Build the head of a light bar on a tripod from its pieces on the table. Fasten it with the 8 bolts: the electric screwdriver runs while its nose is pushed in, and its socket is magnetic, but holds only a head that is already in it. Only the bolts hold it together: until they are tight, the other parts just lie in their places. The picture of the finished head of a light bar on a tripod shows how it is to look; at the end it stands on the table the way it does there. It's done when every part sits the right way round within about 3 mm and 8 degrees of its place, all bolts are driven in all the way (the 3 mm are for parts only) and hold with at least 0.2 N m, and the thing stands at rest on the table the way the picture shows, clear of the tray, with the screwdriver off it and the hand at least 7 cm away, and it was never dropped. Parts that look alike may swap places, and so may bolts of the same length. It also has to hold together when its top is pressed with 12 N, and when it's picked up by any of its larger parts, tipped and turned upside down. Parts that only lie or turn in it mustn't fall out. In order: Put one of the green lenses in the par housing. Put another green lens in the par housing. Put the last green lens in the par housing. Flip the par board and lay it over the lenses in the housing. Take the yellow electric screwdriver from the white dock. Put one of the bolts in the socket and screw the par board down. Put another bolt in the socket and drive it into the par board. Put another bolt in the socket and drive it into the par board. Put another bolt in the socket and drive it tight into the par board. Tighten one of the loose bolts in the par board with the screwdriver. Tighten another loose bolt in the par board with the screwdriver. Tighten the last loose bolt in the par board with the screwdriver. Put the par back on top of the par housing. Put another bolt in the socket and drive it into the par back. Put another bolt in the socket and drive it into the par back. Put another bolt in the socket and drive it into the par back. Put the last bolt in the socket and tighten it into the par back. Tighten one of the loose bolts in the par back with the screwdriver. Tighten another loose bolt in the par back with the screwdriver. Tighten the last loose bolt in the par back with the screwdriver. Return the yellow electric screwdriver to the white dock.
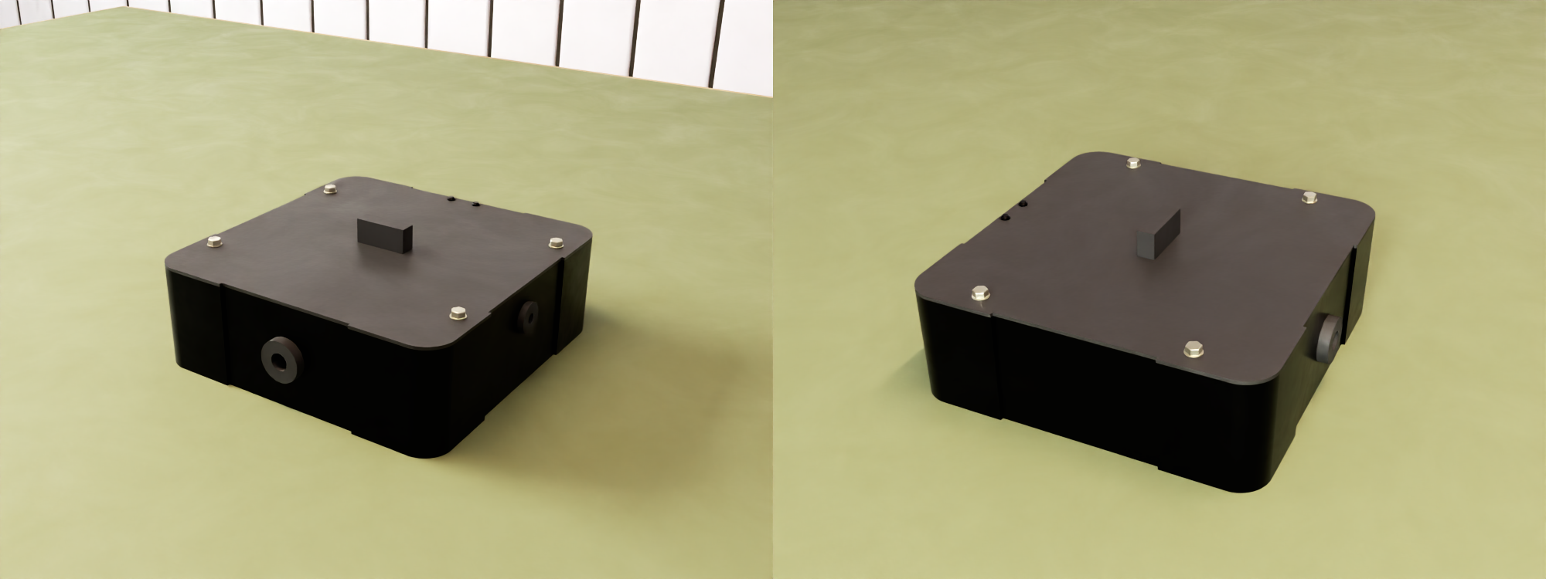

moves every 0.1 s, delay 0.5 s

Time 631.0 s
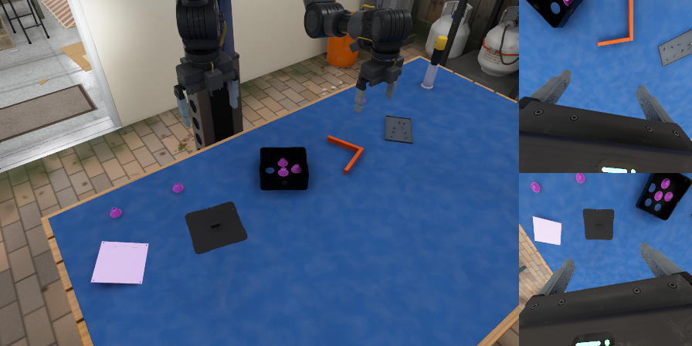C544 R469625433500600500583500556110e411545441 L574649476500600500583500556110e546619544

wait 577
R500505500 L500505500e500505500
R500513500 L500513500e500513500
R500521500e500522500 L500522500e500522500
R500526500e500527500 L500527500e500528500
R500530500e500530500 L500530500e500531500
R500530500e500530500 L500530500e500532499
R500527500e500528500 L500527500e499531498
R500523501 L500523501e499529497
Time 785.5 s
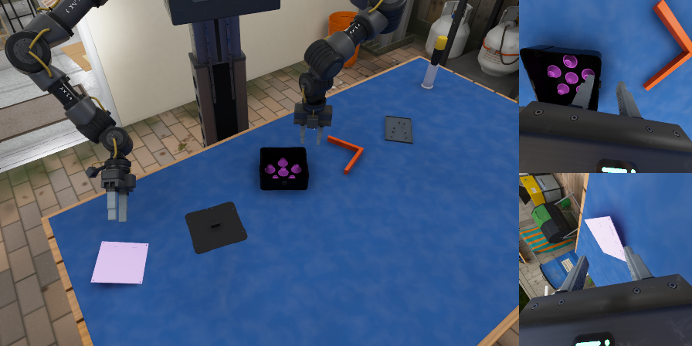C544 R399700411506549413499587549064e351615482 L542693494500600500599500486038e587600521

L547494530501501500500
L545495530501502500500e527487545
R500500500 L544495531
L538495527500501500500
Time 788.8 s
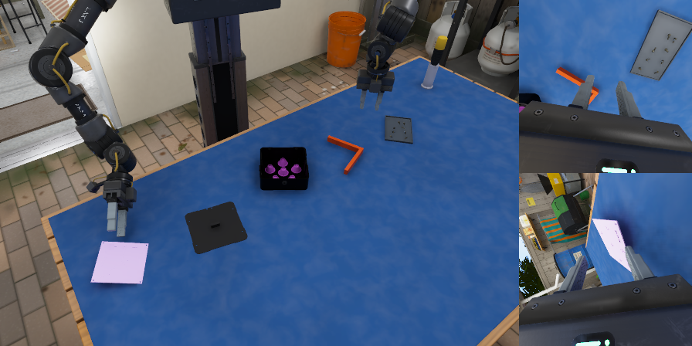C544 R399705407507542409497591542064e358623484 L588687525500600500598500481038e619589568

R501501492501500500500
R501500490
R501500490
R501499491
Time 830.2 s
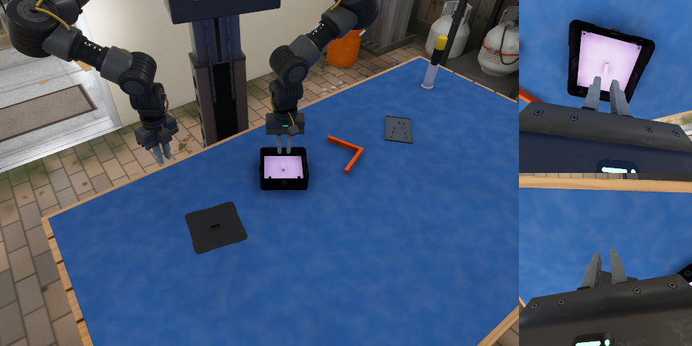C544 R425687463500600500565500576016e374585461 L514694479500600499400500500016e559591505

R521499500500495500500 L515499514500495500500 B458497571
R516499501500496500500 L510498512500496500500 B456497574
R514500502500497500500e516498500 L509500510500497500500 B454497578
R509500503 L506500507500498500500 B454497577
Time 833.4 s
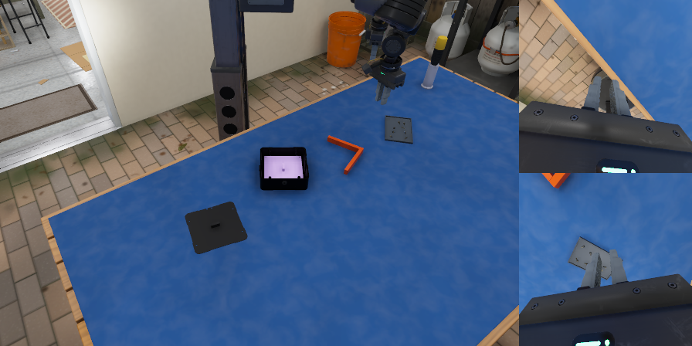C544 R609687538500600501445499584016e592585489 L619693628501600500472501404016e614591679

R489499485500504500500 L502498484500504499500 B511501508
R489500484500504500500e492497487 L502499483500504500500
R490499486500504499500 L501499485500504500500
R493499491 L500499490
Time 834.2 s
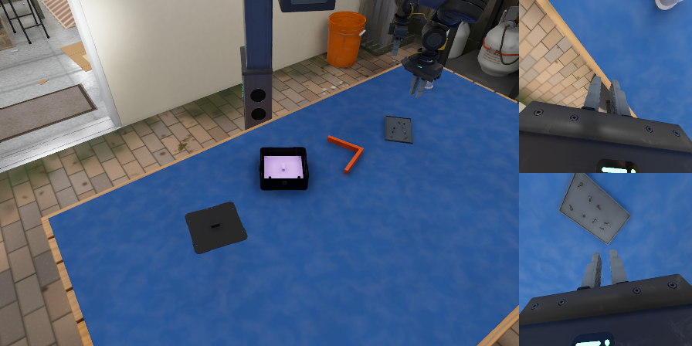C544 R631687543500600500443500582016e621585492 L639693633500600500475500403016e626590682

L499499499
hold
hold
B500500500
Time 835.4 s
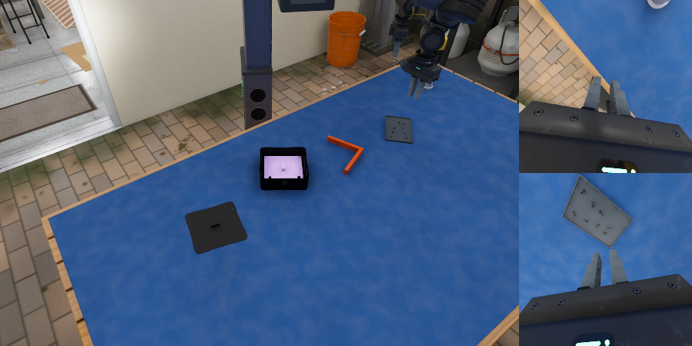C544 R630687542500600500444500583016e620585491 L639693632501600500474500403016e626590681

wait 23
R500499500 L500500501
R500495501500499500500 L498499505
R501490501500498500500 L496499510
R502481503500497500500 L494497520
R502472504500495500500 L491496529
R503465507500492500500 L487495538
R504463509500489500505 L484495544
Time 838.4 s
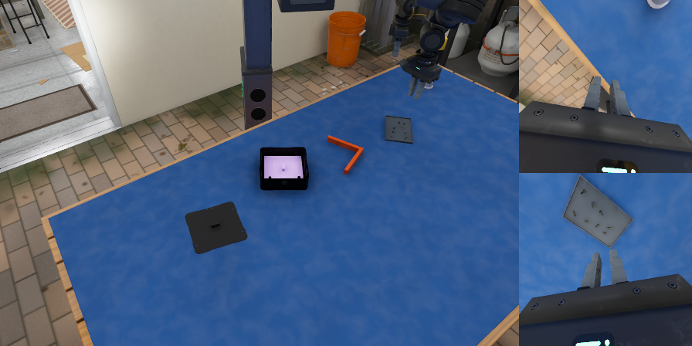C544 R630686542500600500443500582016e620584491 L638693633501600500474500403016e626590682

R507466512500485500500 L483494550
R509472514499480500500e508477514 L483494552500500501500
R512482518499476500500 L483495551e482490548
R514489522500473500503 L483496551
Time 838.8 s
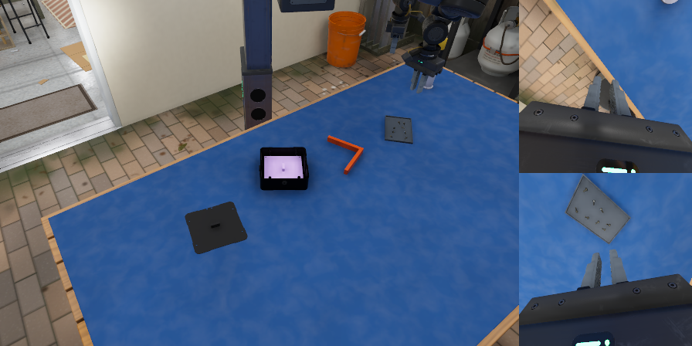C544 R632676543500600501437500578016e620577491 L635692643501600500474500403016e625589693

R515495524500470500500 L483494550
R514498524500469500504 L482494547
R514498524500468500500 L484494541e475490537
R514497524500469500503 L488496533
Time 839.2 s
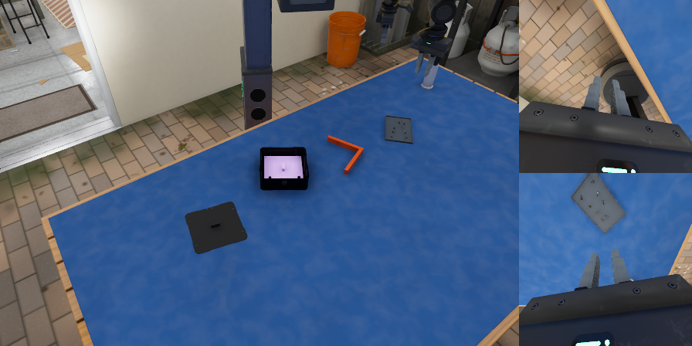C544 R635664549500600500418500558021e623568496 L628690664500600500474500403016e618586714

R515497523500469500500 L492497523
R515498522500469500503 L495499514
R516497523500469499500 L499499506
R515497524500468499503 L500500502
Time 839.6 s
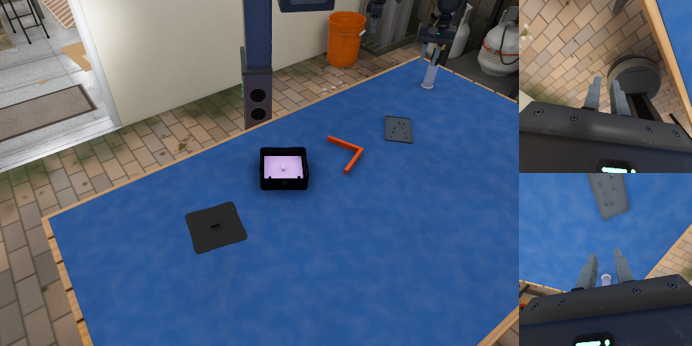C544 R641662559500600500402500517028e629566506 L621687684500600500474500403016e608582732

R515497524500468500500
R515496524500469500504e505491528
R514496524500469500500
R514496523500469499503
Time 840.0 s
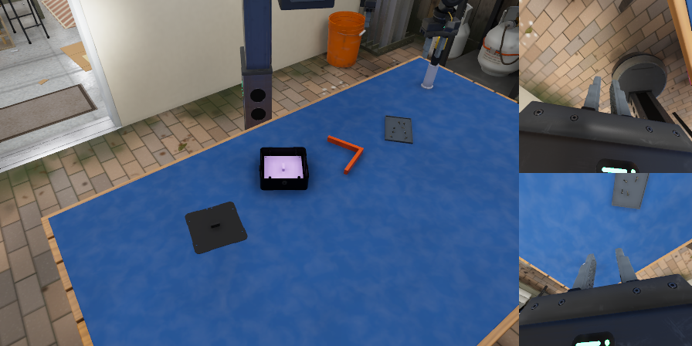C544 R647661568499600500402499478034e633565517 L619686691500600500474500403016e603580738

R515497523501469499500 L500499500
R516497523501469500503
R516497524500468500500
R515496524500468499503
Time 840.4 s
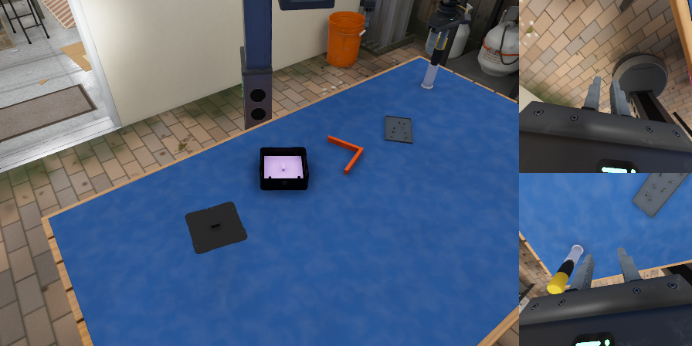C544 R653660577499600500422499437041e635562529 L619687691500600500474500403016e603581738

R515497525500468499500e499493533
R515497524500469500503
R515497524500470500500
R514497523500471500500
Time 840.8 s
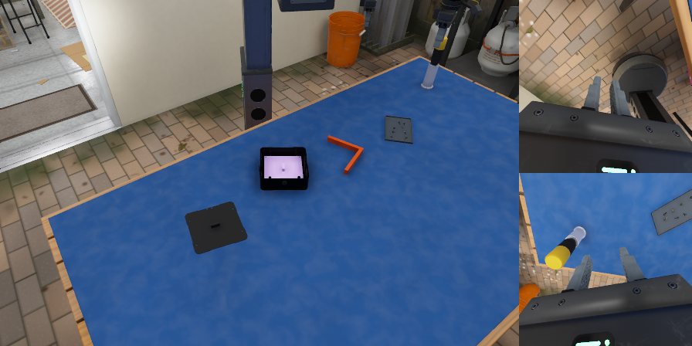C544 R660659587499600500458500409047e636560540 L619686691500600500474500403016e603581738

R512497519500475499500
R509498516500480499503e498505518
R506499511500486500500
R504500507500491500500
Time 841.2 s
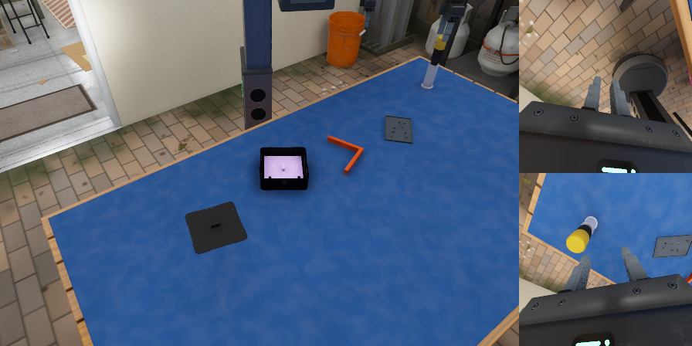C544 R666658597499600500502500400053e635558554 L619686691500600500474500403016e603581738

hold
R501500501501498500500
hold
R500500500500500500500
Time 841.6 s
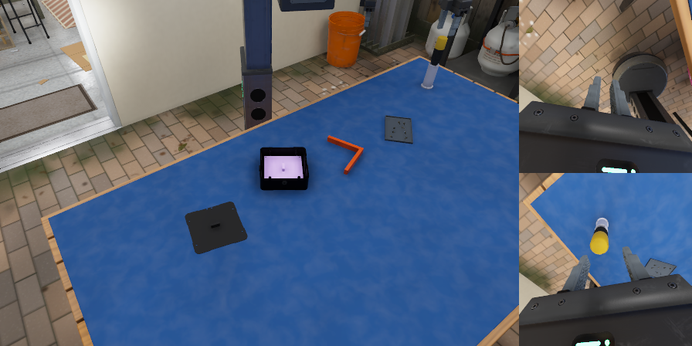C544 R671657606499600500537500407056e634559563 L619686691500600500474500403016e603581738

hold
hold
hold
hold
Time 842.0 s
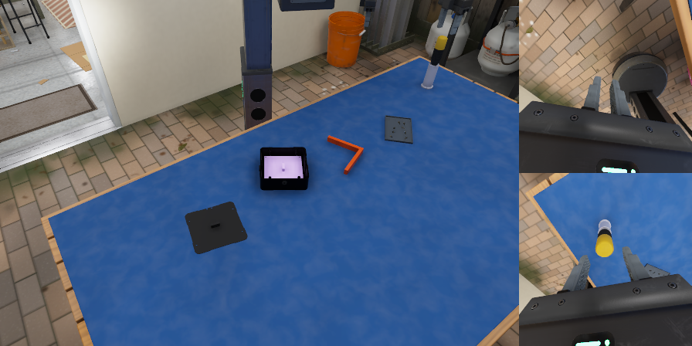C544 R672657606499600500541500409056e634559564 L619686691500600500474500403016e603581738

hold
hold
hold
hold
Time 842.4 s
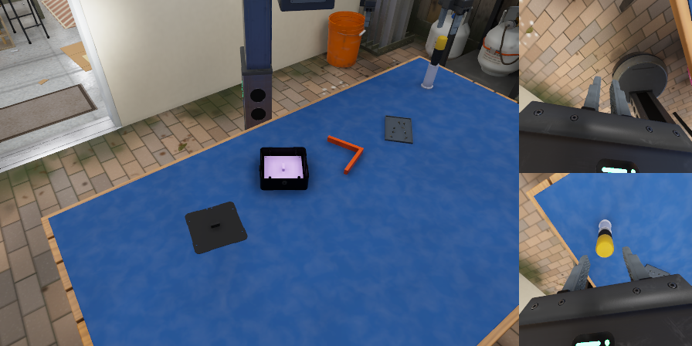C544 R672657607500600500541500409056e634559564 L619686691500600500474500403016e603581738

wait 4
R499503500
R498507500
R498516500
R499525500500500499500
R501532501e502529502
R502534500 Le501498500
R501534499
R500530500
R498526499e499527501
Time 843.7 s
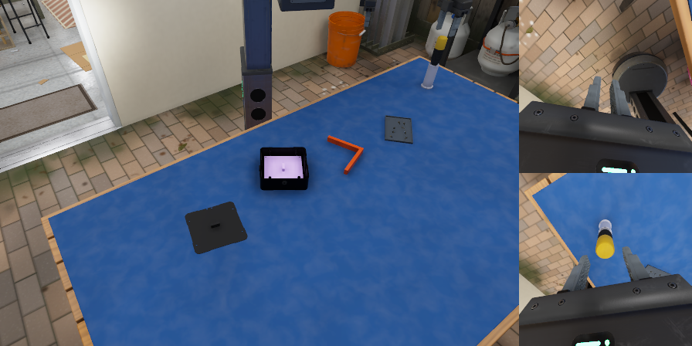C544 R671661607500600500541500409056e635564565 L619686691500600500474500403016e603581738

R499519500
R500512499
R500507500
R500502501
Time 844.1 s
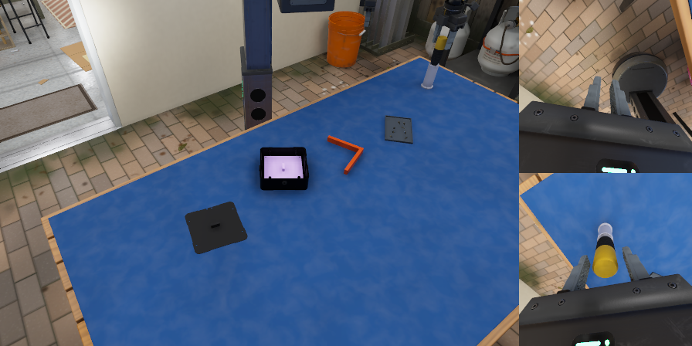C544 R672675607500600500541500409056e635576567 L619686691500600500474500403016e604580737

hold
hold
R500499499500500500460
R500500499500500500460
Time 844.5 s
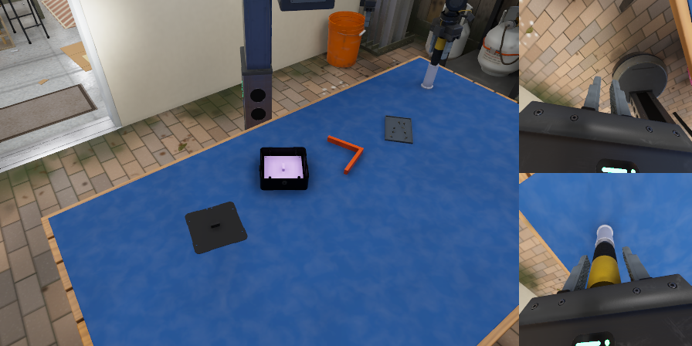C544 R671682607500600500541500409056e634582567 L619686691500600500474500403016e604580737

R500500500500500500460
R500500500500500500461
hold
hold
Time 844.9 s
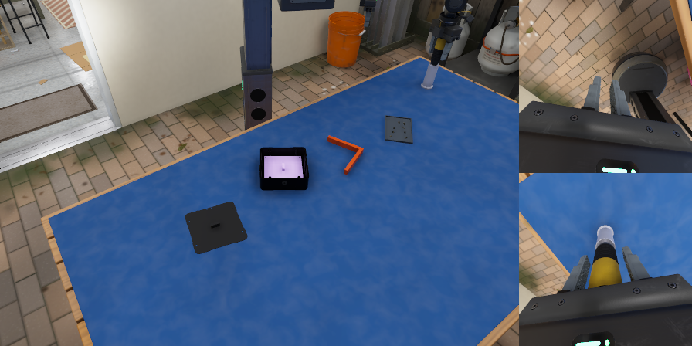C544 R671683607500600500541500409056e634582567 L619686691500600500474500403016e604580737

hold
hold
hold
hold
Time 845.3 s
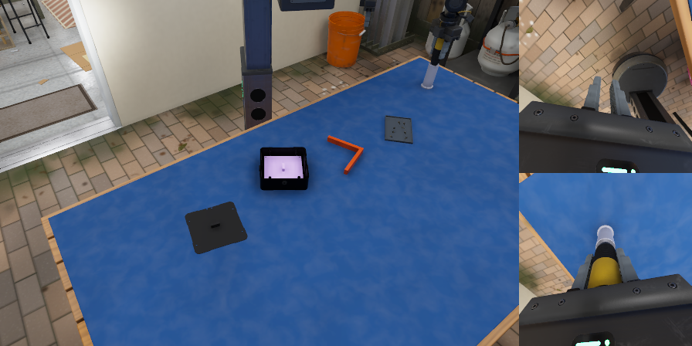C544 R671683607500600500541500409036e634582567 L619686691500600500474500403016e604580737

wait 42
R500499499
R499497500
R499492500
R499487499
R500480500
R500473500
R500465500
R499461499
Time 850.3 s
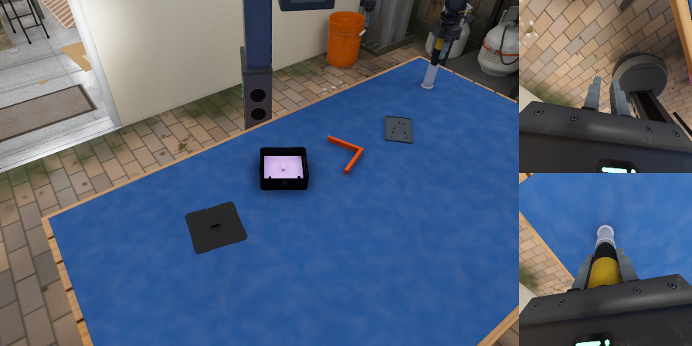C544 R671682607500600500541500409036e634581567 L619687691500600500474500403016e604580737

R499458500
R499457500
R498459498
R495464492
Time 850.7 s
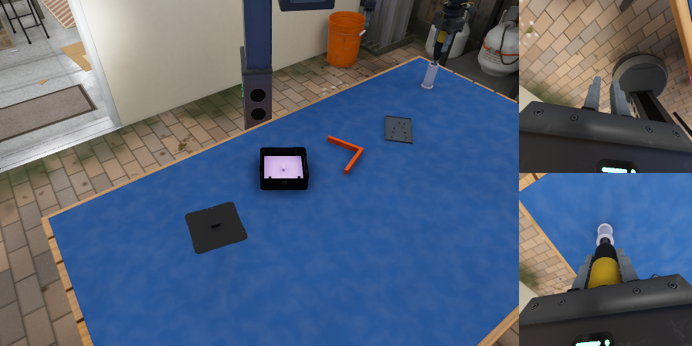C544 R671672607501600500541499409036e635574564 L619686691500600500474500403016e604580737

R490471485
R486478478
R481486471
R477493464
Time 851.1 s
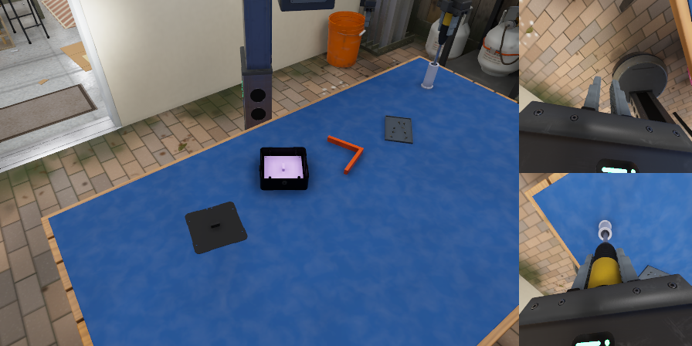C544 R671655606501600500541500409036e635562561 L619686691500600500474500403016e604580737

R474497460e497491453
R474499459
R477499462
R481499469
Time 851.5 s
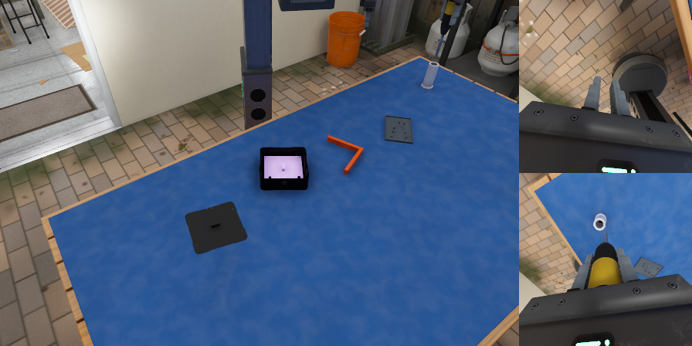C544 R666645598501600500541499409036e635554549 L619686691500600500474500403016e604580737

R486499477
R491499486
R495499492
hold
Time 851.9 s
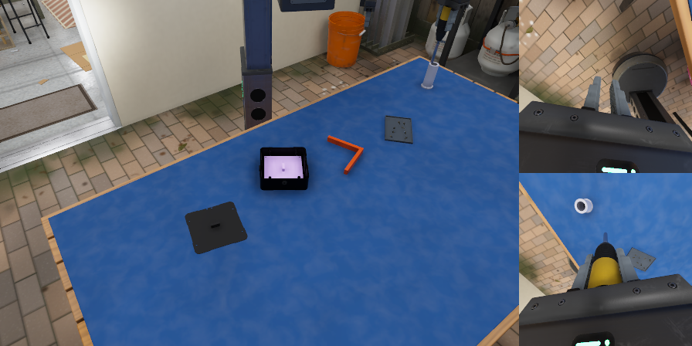C544 R656645582501600500541500409036e633551530 L619686691500600500474500403016e604580737

hold
hold
R499498500
hold
